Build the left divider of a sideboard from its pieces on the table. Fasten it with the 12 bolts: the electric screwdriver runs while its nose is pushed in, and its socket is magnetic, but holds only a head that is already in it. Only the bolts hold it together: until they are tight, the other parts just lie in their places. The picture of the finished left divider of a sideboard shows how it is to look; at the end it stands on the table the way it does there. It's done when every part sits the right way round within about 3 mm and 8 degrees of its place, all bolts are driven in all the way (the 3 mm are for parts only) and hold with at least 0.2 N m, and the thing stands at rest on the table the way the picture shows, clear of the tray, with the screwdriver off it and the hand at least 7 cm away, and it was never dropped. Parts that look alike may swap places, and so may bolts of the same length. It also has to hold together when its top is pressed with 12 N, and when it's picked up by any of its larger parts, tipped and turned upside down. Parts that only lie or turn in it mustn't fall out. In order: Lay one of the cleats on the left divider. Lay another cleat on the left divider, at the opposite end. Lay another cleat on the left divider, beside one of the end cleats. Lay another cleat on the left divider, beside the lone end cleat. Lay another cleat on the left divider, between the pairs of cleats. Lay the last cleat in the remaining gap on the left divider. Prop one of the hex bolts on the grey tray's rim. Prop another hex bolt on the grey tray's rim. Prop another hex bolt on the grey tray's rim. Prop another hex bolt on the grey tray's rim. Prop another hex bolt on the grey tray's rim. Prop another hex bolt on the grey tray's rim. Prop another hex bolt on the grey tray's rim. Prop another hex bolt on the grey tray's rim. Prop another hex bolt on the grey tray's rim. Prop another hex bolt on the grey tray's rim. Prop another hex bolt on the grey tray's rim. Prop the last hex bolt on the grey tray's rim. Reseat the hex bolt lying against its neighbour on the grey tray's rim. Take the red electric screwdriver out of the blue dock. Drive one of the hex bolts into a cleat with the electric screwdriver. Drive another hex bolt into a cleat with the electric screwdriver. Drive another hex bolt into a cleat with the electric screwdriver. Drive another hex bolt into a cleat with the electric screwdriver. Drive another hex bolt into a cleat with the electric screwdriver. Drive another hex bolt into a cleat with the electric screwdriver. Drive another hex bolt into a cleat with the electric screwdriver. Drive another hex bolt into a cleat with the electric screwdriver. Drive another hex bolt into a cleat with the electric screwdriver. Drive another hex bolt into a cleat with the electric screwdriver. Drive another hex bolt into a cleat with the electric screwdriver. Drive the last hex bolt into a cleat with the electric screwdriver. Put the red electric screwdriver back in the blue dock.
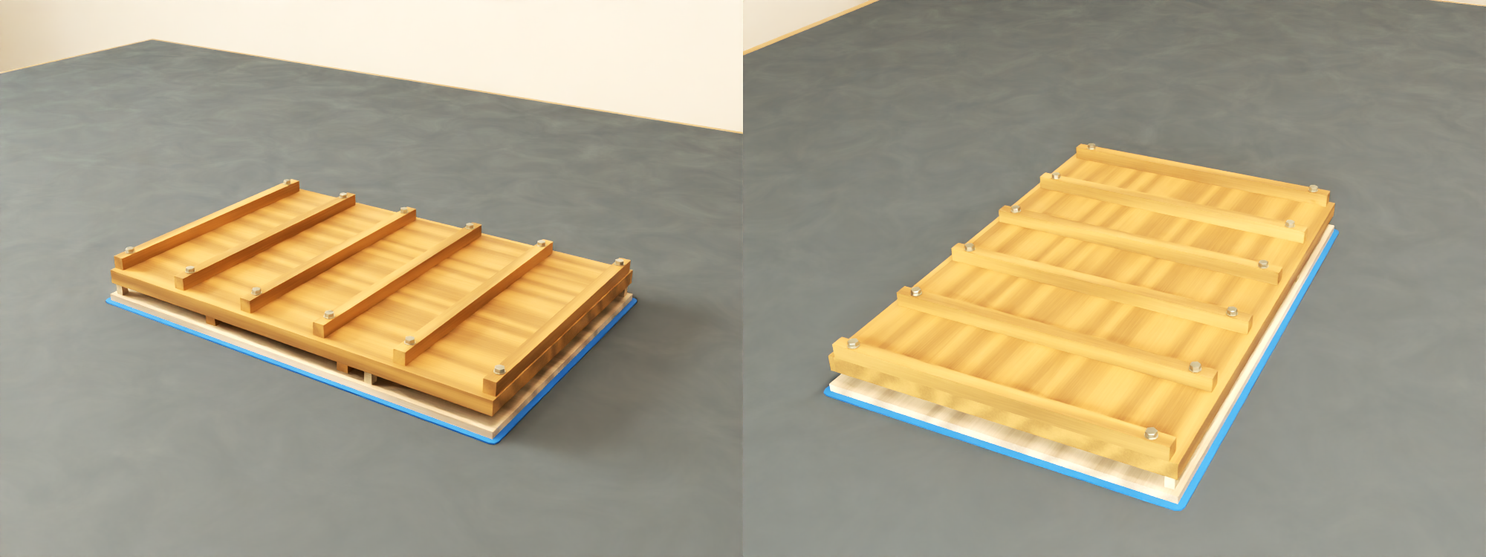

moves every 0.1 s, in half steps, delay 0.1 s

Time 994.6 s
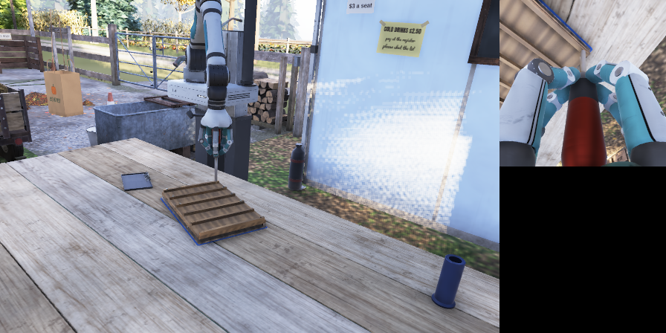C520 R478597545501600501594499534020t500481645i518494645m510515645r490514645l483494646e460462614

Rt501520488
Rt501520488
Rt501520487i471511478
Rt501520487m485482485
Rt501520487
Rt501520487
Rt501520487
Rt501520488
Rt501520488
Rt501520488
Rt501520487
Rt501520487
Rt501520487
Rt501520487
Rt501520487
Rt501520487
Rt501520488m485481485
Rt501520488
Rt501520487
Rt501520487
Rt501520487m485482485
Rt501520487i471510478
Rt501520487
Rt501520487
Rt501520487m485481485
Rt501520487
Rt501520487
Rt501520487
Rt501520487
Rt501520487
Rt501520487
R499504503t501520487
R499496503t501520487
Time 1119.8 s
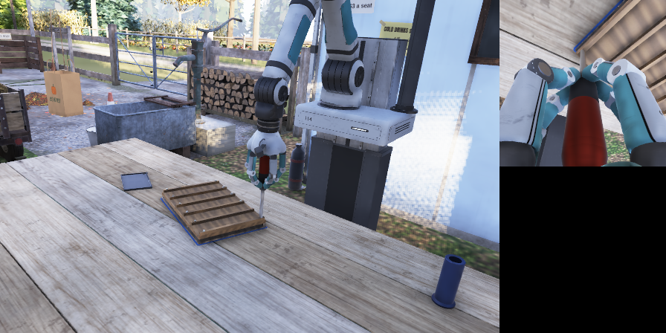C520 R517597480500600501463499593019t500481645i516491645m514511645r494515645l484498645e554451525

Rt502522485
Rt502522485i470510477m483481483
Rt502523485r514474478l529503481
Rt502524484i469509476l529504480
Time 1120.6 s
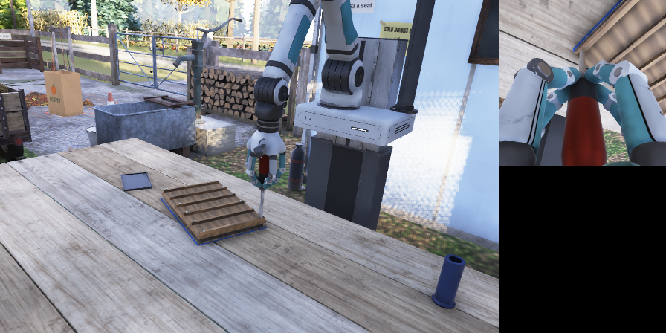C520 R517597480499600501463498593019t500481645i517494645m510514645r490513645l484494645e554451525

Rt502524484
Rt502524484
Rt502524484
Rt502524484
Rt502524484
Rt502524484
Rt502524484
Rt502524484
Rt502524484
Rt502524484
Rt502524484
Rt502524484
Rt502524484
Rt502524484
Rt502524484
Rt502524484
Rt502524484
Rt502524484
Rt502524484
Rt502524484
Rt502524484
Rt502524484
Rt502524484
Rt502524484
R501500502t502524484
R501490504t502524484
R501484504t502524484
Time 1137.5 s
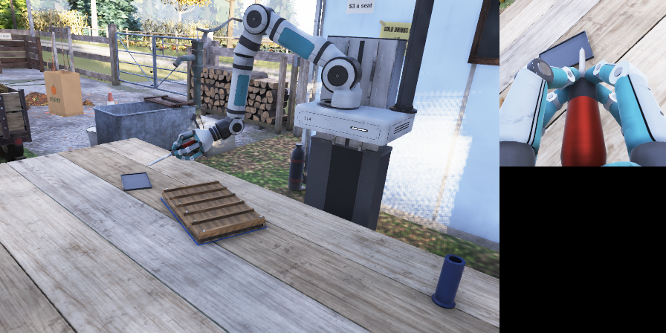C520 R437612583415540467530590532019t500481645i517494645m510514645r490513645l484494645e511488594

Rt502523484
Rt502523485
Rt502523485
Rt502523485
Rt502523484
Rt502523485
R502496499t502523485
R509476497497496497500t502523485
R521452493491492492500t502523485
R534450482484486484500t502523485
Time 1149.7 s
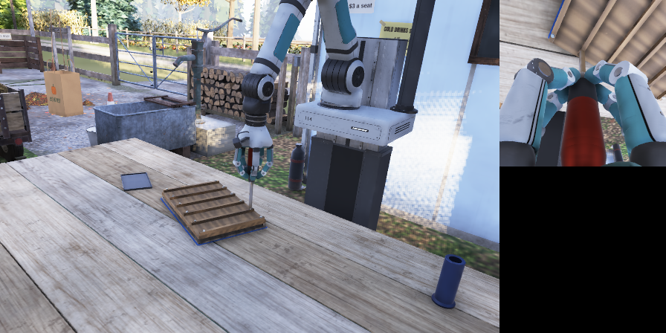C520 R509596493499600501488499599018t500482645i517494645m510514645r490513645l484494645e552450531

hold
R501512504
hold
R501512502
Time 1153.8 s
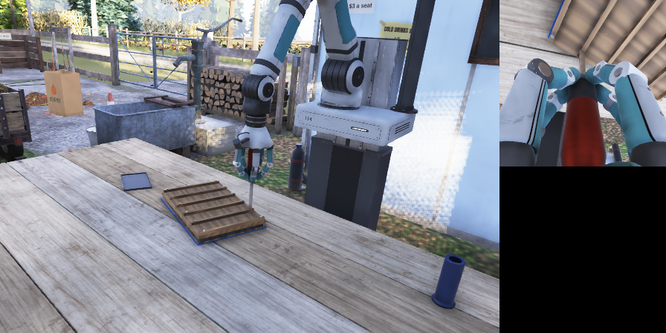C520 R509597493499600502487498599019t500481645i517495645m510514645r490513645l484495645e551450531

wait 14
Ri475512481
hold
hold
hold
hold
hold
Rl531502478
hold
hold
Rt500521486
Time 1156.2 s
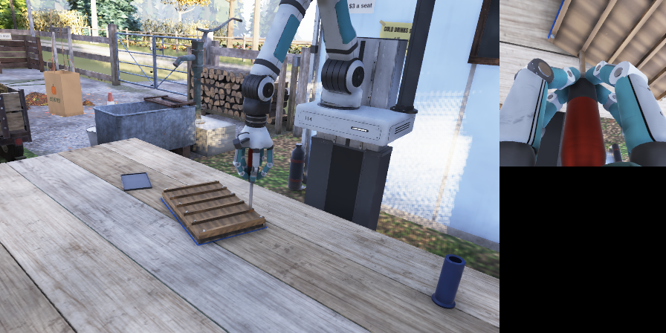C520 R509597493499600502487498599019t500481645i517495645m510514645r490513645l484495645e551450531

hold
Rl530503478
hold
hold
Rt500522486i474511480l531504478
Rr515474478
Rm483479480
hold
hold
hold
Rm483479481
hold
Rr516475478
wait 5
Rl531505478
hold
hold
Ri474510481m484479481
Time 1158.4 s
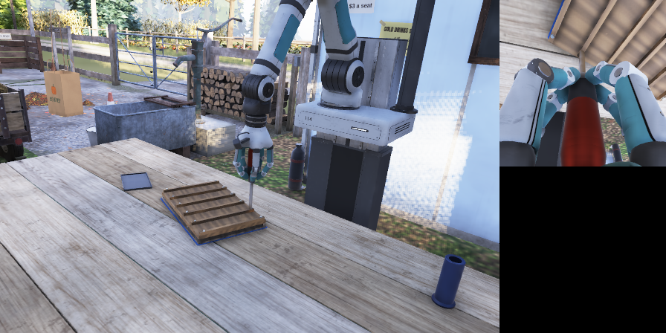C520 R509597493499600502487498599019t500481645i517495645m510514645r490513645l484495645e551450531

hold
Rt499522485
Rt499522485
Rt499522485
Rt499522485
Rt499522485i474511480
Rt499523485m483478480r516474477
Rt499523485i473511480
Rt499523485
Rt499523485
Rt499522485
Rt499522485i474510480m484479481
Rt499522485r516475478
Rt499522485
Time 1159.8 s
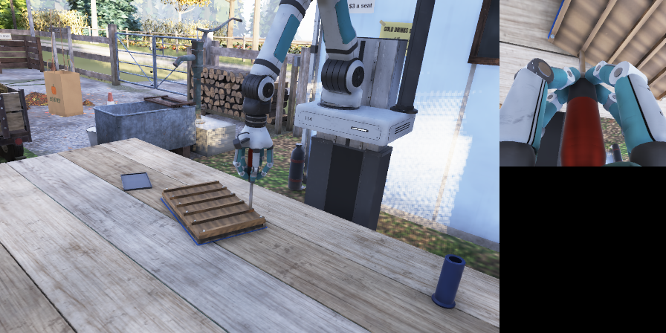C520 R509597493499600502487498599019t500481645i517495645m510514645r490513645l484495645e551450531

Rt499523485
Rt499523485r516474477
Rt499523485
Rt499522485
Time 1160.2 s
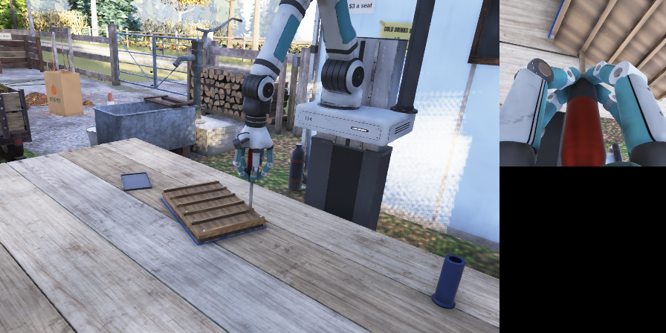C520 R509597493499600502487498599019t500481645i517495645m510514645r490513645l484495645e551450531

Rt499522485
Rt499522485
Rt499523485
Rt499523485
Rt499523485
Rt499523485
Rt499522485
Rt499522485
Rt499522485
R501504504t499523485
R501494504t499523485
R499484504t499523485
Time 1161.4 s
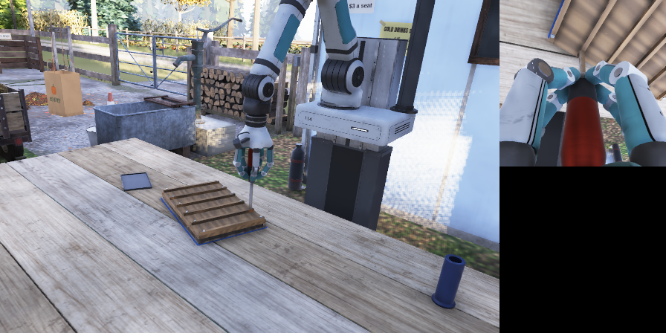C520 R509596493499600502487498599019t500481645i517495645m510514645r490513645l484495645e551450531

R501478504t499523485
R501464504499498503500t499523485
R504446507496496506500t499523485
R510432509492494509500t499523485l530505478
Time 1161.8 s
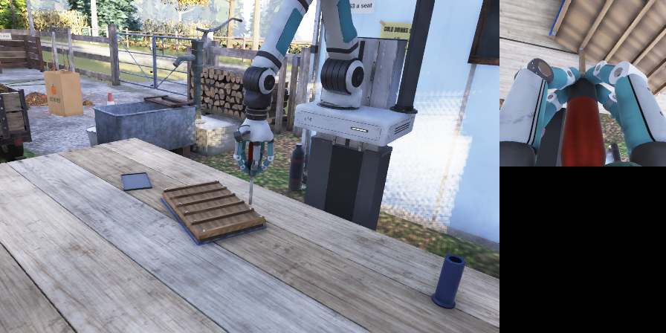C520 R509592493499600501487498599019t500481645i517495645m510514645r490513645l484495645e555448534

R513426513491492510500t499523485
R520426508491488510500t499523485i474510481r516475478
R531430498492480509500t499523485
R547446478496470508500t499523485
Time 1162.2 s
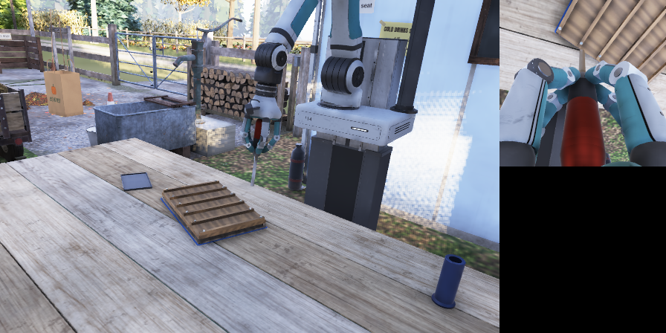C520 R513575495491599493478504597019t500481645i517495645m510514645r490513645l484495645e569441547

R562474453501458502500t499523485
R572492438506448498500t499523485l530505479
R574498432509446495500t499523485
R576498432509446495500t499523485m484479482
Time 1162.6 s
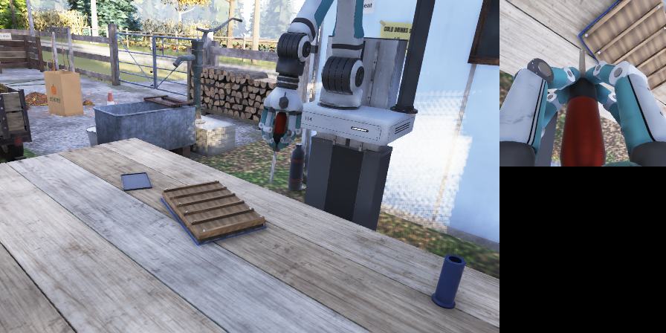C520 R527569484491599492447502585019t500481645i517495645m510514645r490513645l484495645e577440552

R576500432507446496500t499523485
R576502432505446496500t499523485
R577500434505446496500t499522485
R579498433505446496500t499522485
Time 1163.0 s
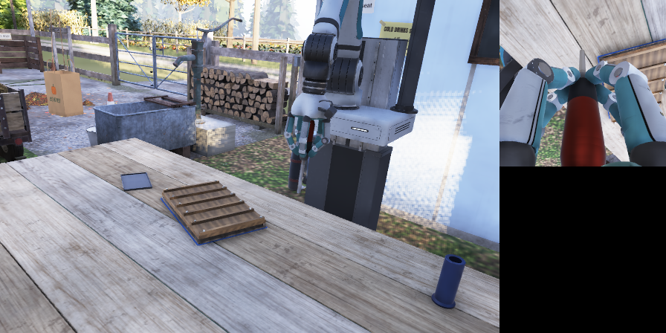C520 R544570469496600496418499557019t500481645i517495645m510514645r490513645l484495645e576441545

R583496434506448498500t499522485
R583496434506450498500t499523485
R583498434503450497500t499523485
R580500432503452497500t499523485
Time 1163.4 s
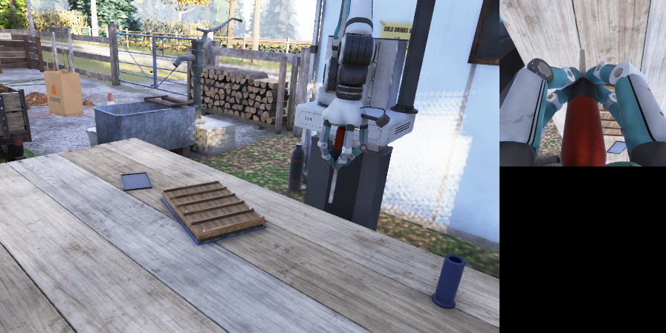C520 R562569454497600499402497521019t500481645i517495645m510514645r490513645l484494645e577443535

R582500430503454497500t499523485i474509481
R584498429501454497500t499522485m485479482
R583498434499456498500t499522485
R582498438499458498500t499522485
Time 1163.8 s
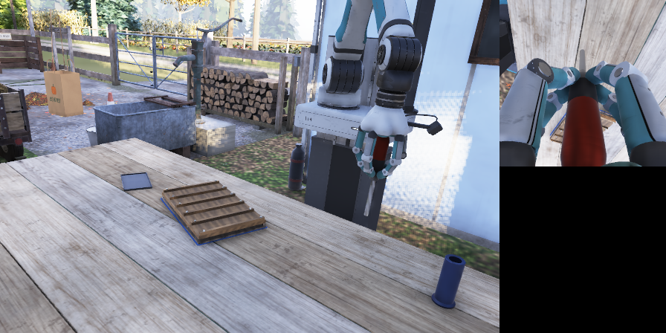C520 R581570438498600501401498485019t500481645i517495645m510514645r490513645l484494645e581447523

R582496438499458498500t499523485l529506479
R584496437499460498500t499523485i473508481r517475478
R586496441499460498500t499523485
R583498446497462499500t499523485
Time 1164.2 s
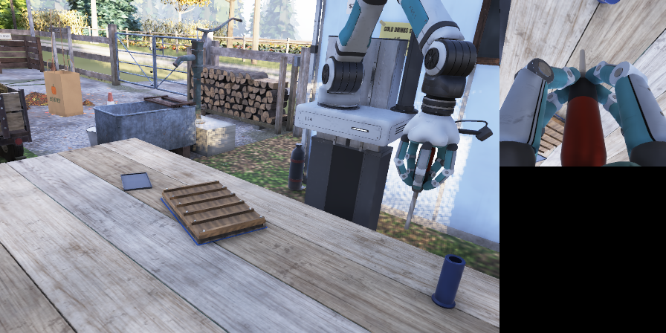C520 R597570426499600501409499459019t500481645i517495645m510514645r490513645l484494645e587453512

R577498448496466499500t498523485
R567496454497470499500t498523485
R557494462497474497500t498523485r517476478l529506480
R540496474497482497500t498522485
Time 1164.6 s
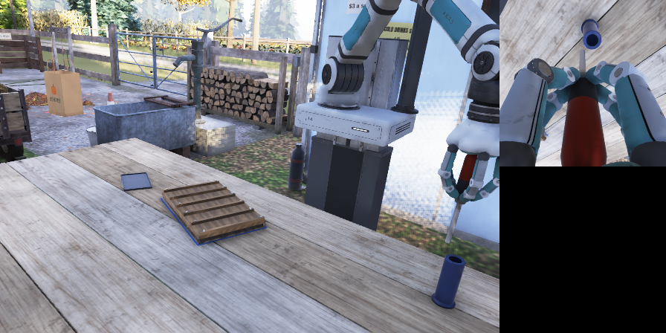C520 R614570414499600500423499436019t500481645i517495645m510514645r490513645l484494645e594460503

R518496490497492499500t498522485
Rt498522485l528507480
Rt498523485
R499496503t498523485
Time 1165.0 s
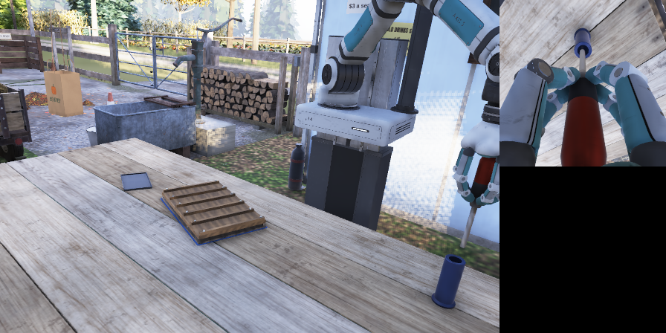C520 R619570410500600498429499430019t500481645i517495645m510514645r490513645l484494645e597463501

Rt498523485
Rt498523485
Rt498522485
Rt498522485
Rt498522485i473507481
Rt498523485m485479482
Rt498523485
Rt498523485
Rt498523485
Rt498523485
Rt498523485
Rt498523485
Rt498523485
Rt498523485
Rt498523485
R499498503t498523485
R492510501t498523485
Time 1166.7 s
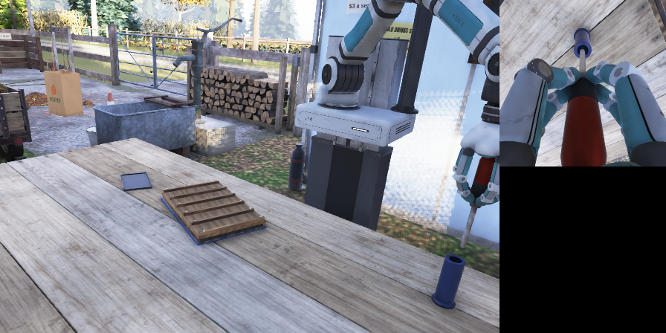C520 R619570410500600498429499430019t500481645i517495645m510514645r491513645l484495645e597463501

R487526500t498523485m486479482
R487540498t498523485
R490548497t498523485
R496556499t498523485
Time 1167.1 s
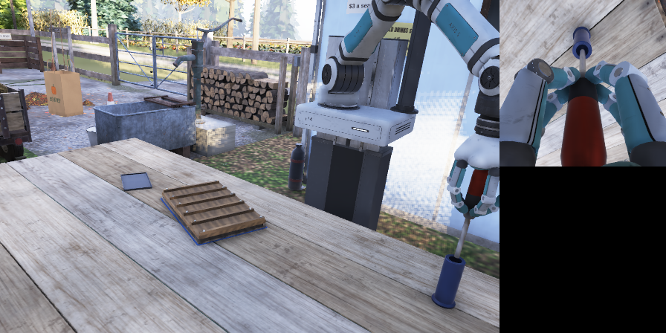C520 R617577409500600498429499430019t500481645i517495645m510514645r491513645l484495645e596465498

R499564503t498523485
R499566504t498523485m485479482
R499562503t498523485
R499548503t498523485
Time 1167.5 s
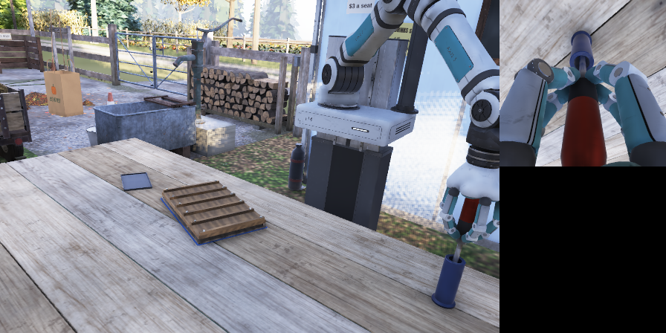C520 R617592409500600498428499430019t500481645i517495645m510514645r491513645l484495645e597471493

R499534504t498523485
R499520504t498523485
R499514504t498523485
R499510503t498523485
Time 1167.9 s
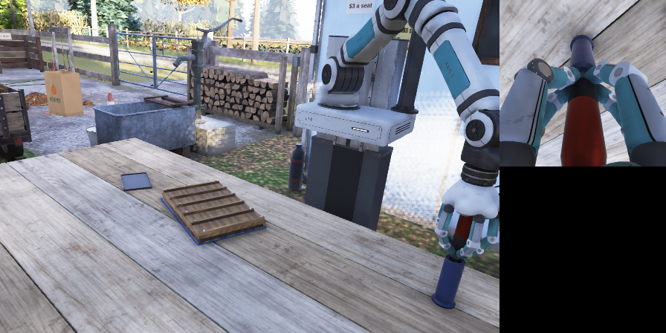C520 R617599409500600498428499430019t500481645i517495645m510514645r491513645l484495645e598475490

R499508504t498523485
R501506502t498523485
R501506502t498523485
R499502503t498523485
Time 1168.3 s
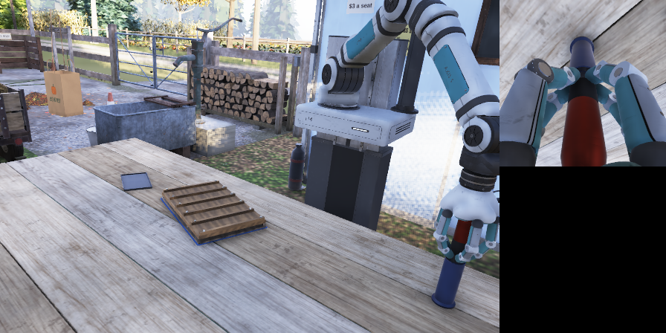C520 R617602409500600498428499430019t500481645i517495645m510514645r491513645l484495645e598476489

Rt498523485
Rt498523485
Rt498523485
Rt498523485l528507481
R499498504t499519488i478506485m488483486r514480483l523506485
Rt500507496i491502495m495493495r506492494l509502495
Rt500499500i500500501m499500500r499500500l500499500
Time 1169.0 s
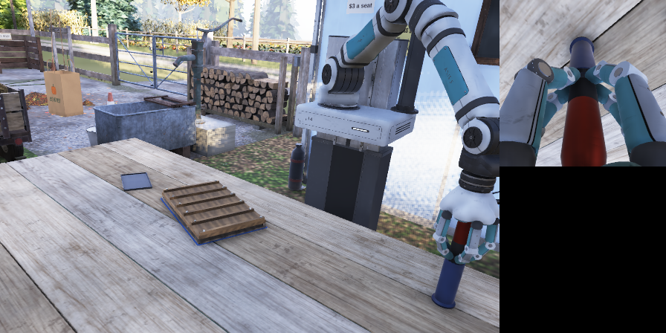C520 R617603409500600498428499430019t500481645i517495645m511514645r491513645l484495645e598477489

Ri501500500m500501500l499500500
Rr499500500l499500500
R499498503t500500499i500500499m500500499r500500499l500500499
Rt500498499i501499499m501501499r499501499l498499499
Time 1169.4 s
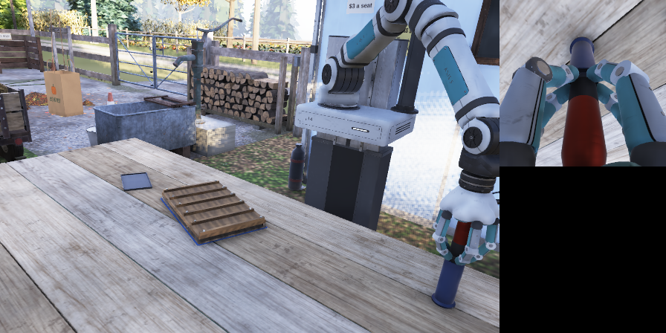C520 R617603409500600498428499430024t500479646i520494646m512516646r489515646l482494646e598477489

Rt500493499i506498499m504506499r495506499l492497499
Rt500488500i511496499m507510500r491511500l487495500
Rt500486501i516494499m508513500r490513501l486495501
Rt500487501i513495500m508512501r491512501l487496501
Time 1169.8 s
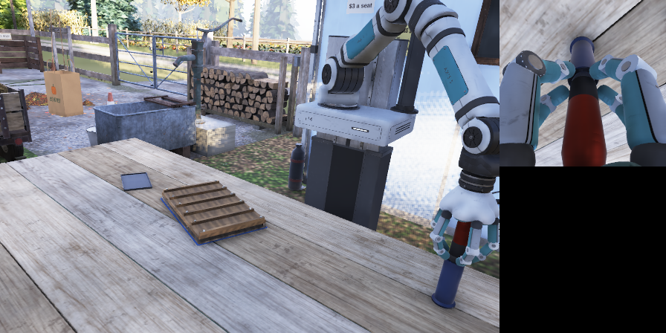C520 R616603409500600498428499430036t500472645i525492645m515520645r486520645l476492645e598477489

Rt500492501i509497501r494508501l491497501
Rt500497501
hold
hold
hold
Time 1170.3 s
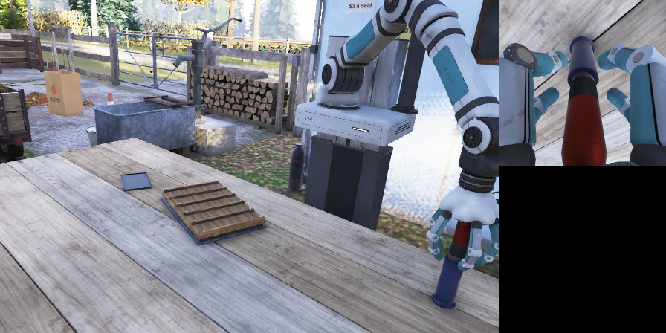C520 R616603409500600498428499430063t500460647i538488646m523532646r477532646l463488646e598477489

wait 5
R501478502t500496499i503499500m502503500r498503500l496499500
R503448503t500493499i507498500m504506500r496506500l493498500
R503422503t500490499i510497500m506508500r494508500l490497500
R501410502t500490500i510497500m507509500r494509500l490497500
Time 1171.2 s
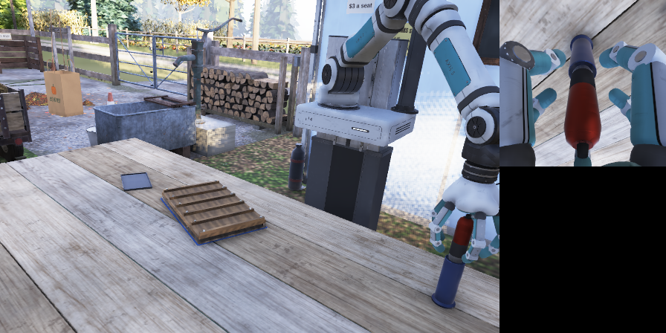C520 R617595409500600498428498430072t500456646i542487646m525535646r474535646l459486646e598474491

R501410502
R503412503
R503420503
R499432504
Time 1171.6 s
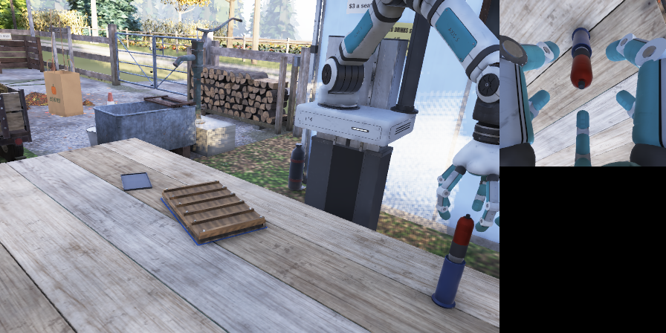C520 R617576409500600498429498430089t500448646i549484646m531543646r469542646l451484646e596466497

R499454504
R499480503
hold
hold
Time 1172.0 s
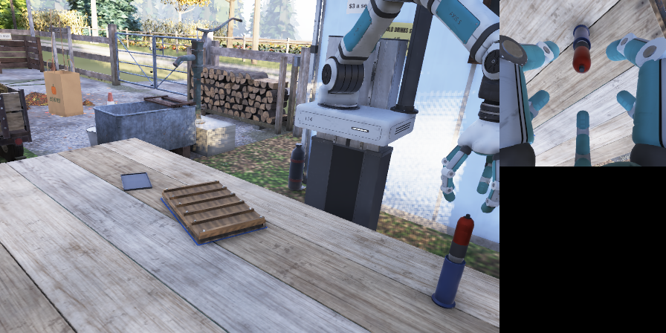C520 R617569409500600498429499430089t500448646i550484646m531543646r469543646l450484646e596463501

hold
hold
hold
hold
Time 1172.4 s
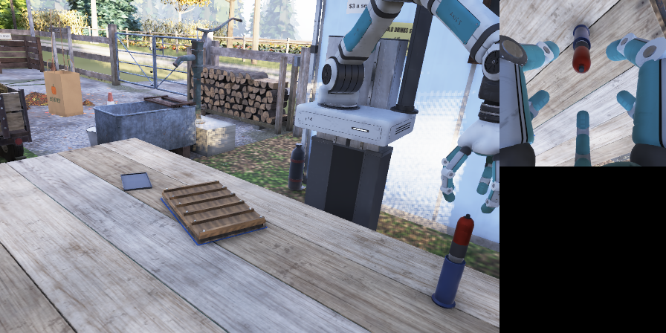C520 R617569409500600498429499430089t500448646i550484646m531543646r469543646l450484646e596463501

hold
hold
hold
hold
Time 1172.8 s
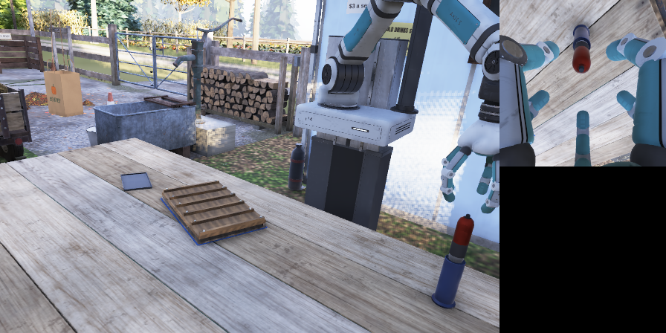C520 R617569409500600498429499430089t500448646i550484646m531543646r469543646l450484646e596463501

done
